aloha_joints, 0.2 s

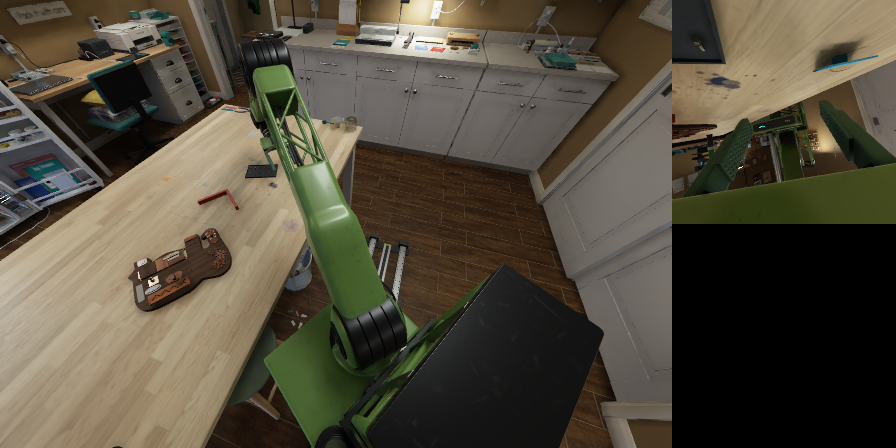R joints 16 58 76 -5 101 -5, 801 -231 76, -81 14 -57, -17 -99 0, 90. Torso joints 555. Base. Camera -2 145 710, 48 -41 -78, -65 -76 0
[0.276, 1.016, 1.323, -0.084, 1.770, -0.079, 0.86, 0.555, 0.000, 0.000, 0.000]

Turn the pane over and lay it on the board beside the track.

[0.275, 1.015, 1.325, -0.084, 1.769, -0.078, 0.86, 0.555, 0.015, -0.023, -0.071]
